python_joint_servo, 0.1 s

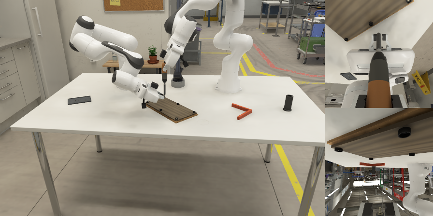R joints -51 68 68 135 3 23 -104, 494 -48 879, -23 85 -47, -97 -26 0, 16. L joints 27 1 14 132 37 28 -66, 488 -29 1040, 11 -47 -88, 97 22 0, 30. Camera 1842 161 1439, -90 -14 -42, -14 99 -3
right.servo_j([-0.890, 1.180, 1.193, 2.348, 0.048, 0.403, -1.809])
right.gripper.move(0.016)
left.servo_j([0.472, 0.022, 0.247, 2.304, 0.640, 0.488, -1.152])
left.gripper.move(0.030)

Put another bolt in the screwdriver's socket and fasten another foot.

right.servo_j([-0.954, 1.143, 1.213, 2.358, 0.056, 0.457, -1.785])
left.servo_j([0.473, -0.026, 0.249, 2.359, 0.685, 0.506, -1.226])
left.gripper.move(0.000)
